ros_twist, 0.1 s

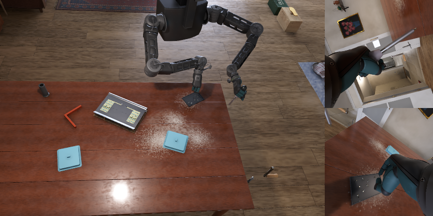R 438 -28 97, 0 1 -100, 87 -50 0, 3, tips 18 34 106, 18 60 108, 6 43 73, -10 40 66. L 685 207 211, 82 50 -27, -54 83 -12, 0, tips 36 -63 103, 19 -35 71, 6 -34 71, -9 -30 65. Base. Camera 1374 -792 1419, -53 28 -80, 37 92 8

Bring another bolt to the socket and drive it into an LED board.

right_twist: {linear: {x: 0.000, y: 0.000, z: 0.000}, angular: {x: 0.00, y: 0.00, z: 0.00}}
right_gripper: {position: 0.003}
right_thumb: {thumb_x: 0.000, thumb_y: 0.000, thumb_z: 0.000}
right_index: {index_x: 0.000, index_y: 0.000, index_z: 0.000}
right_middle: {middle_x: 0.000, middle_y: 0.000, middle_z: 0.000}
right_ring: {ring_x: 0.000, ring_y: 0.000, ring_z: 0.000}
left_twist: {linear: {x: 0.047, y: -0.071, z: 0.052}, angular: {x: 0.74, y: -0.16, z: -0.35}}
left_gripper: {position: 0.000}
left_thumb: {thumb_x: 0.000, thumb_y: 0.000, thumb_z: 0.000}
left_index: {index_x: 0.000, index_y: 0.000, index_z: 0.000}
left_middle: {middle_x: 0.000, middle_y: 0.000, middle_z: 0.000}
left_ring: {ring_x: 0.000, ring_y: 0.000, ring_z: 0.000}
cmd_vel: {linear: {x: 0.000, y: 0.000}, angular: {z: 0.00}}
